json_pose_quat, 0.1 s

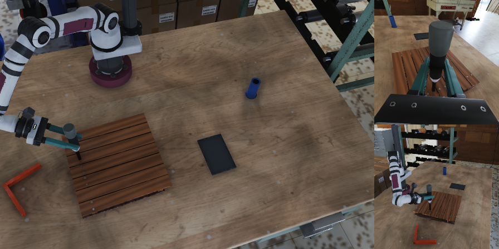R 390 -183 173, 39 86 -33, 91 -41 0, 29. Camera 1003 -117 1210, -47 24 -85, 32 94 8
{"arm": {"position": [0.390, -0.183, 0.173], "rotation": [0.312, -0.686, -0.444, -0.485], "gripper": 0.029}}

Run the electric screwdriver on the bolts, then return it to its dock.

{"arm": {"position": [0.390, -0.183, 0.171], "gripper": 0.000}}
